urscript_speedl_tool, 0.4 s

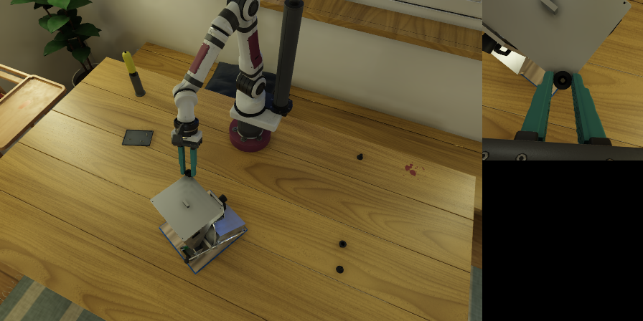R -168 843 526, -6 91 -40, -97 5 25, 23. Camera 1054, 0 83 56, 100 1 0

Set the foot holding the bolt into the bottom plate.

speedl(in_tool([0.000, 0.000, 0.000, 0.00, 0.00, 0.00]), a=5)
rq_move(202)
